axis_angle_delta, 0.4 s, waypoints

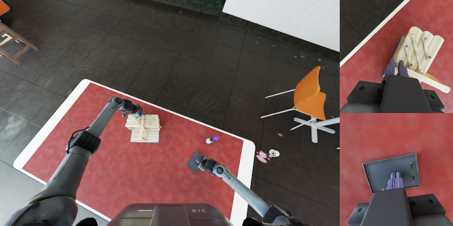R 185 -237 21, 14 18 -97, 78 -63 0, 2. L 548 221 172, 9 -32 -94, -97 -26 0, 13. Base. Head 0 69. Camera 216 0 1049, 36 0 -93, 0 -100 0

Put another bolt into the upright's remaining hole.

right position: 5.4 1.4 6.9; rotation: 0.65 -0.23 -0.73 26.5; gripper: 0.1
left position: -1.8 -2.9 5.2; rotation: -0.63 -0.62 -0.47 10.1
base: 0.0 0.0 0.0
head: 0.1 0.0
